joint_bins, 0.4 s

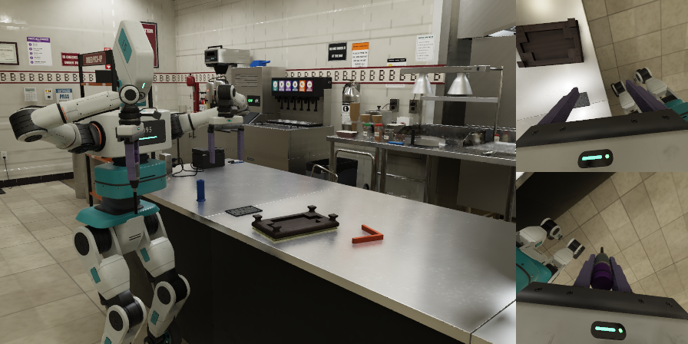R joints 116 59 -89 115 -67 105 26, 372 -260 292, 0 0 -100, 55 -84 0, 33. L joints 110 39 -86 102 -70 103 44, 421 159 292, 0 0 -100, -38 -93 0, 114. Torso joints 323. Base. Camera 1490 -1172 588, -56 81 -20, 82 57 0

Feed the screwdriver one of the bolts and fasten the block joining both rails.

125 119 128 122 127 126 125 0 129 137 128 134 129 130 131 227 128 128 128 96
